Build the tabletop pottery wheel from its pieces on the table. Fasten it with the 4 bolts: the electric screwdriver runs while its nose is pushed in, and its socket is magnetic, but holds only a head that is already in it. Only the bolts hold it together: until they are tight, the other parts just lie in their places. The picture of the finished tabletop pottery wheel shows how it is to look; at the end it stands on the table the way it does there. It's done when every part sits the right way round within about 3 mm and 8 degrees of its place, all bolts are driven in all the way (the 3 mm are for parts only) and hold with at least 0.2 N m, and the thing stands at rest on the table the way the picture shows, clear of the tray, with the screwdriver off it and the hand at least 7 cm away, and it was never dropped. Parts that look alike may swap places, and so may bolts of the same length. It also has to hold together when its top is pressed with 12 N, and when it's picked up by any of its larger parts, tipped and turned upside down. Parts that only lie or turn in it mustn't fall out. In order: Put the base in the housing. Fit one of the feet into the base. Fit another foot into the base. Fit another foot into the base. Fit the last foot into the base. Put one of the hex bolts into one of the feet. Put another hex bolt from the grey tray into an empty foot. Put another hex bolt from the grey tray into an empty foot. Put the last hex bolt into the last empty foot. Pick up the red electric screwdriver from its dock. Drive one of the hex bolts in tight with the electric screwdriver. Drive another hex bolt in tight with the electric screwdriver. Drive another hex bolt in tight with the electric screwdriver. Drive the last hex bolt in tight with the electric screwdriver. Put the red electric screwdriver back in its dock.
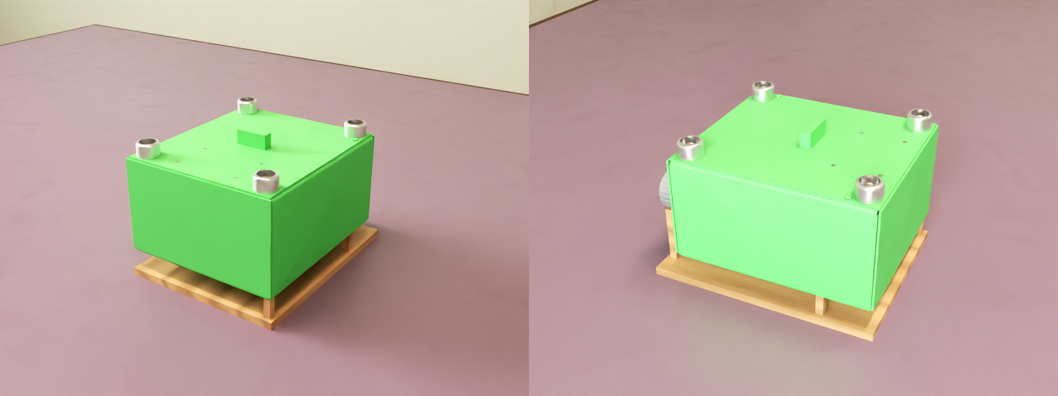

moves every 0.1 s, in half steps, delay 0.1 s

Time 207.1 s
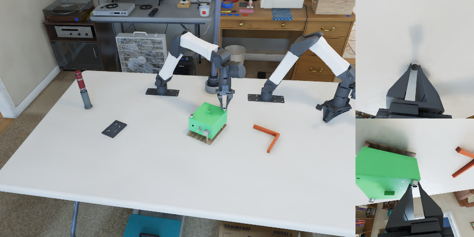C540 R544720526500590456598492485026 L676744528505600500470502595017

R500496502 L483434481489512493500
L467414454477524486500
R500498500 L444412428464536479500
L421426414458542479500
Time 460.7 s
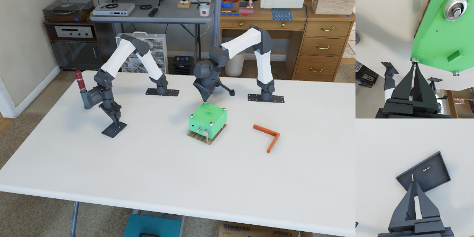C540 R407741531505600497416503445010 L520715543455588517458496409006

hold
hold
hold
hold
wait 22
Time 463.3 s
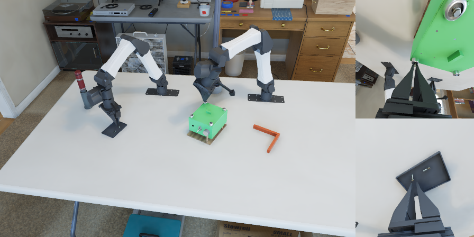C540 R407741531505600497416503445010 L520715543455588517458496409006

hold
hold
hold
hold
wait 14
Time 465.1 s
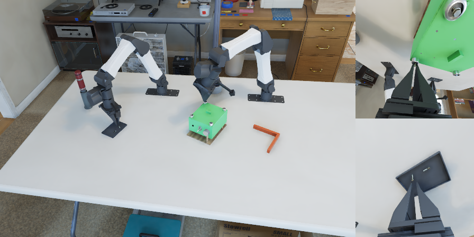C540 R407741531505600497416503445010 L519715543455588517458496409006

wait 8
R498494500
R498496500498496502504
R498498500500486500500
R500500498498468500500
R502502494498448500500
R505504490496432500500
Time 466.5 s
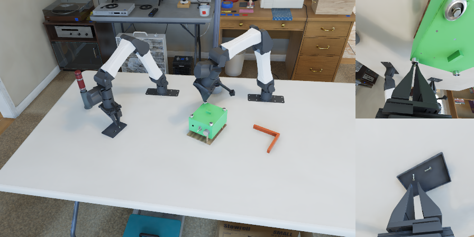C540 R408740531505600498421502439014 L519715543455588517458496409006

R505506492496424500500
R508504493496420500500
R510504493496418500500
R510502493496418500500
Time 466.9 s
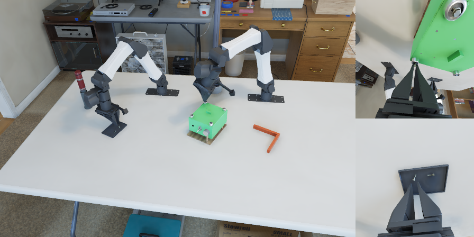C540 R408740530505600497453500412014 L519715543455588517458496409006

R508504493496418500500
R506504494496418498500
R506504496498420498500
R506504498498420500500
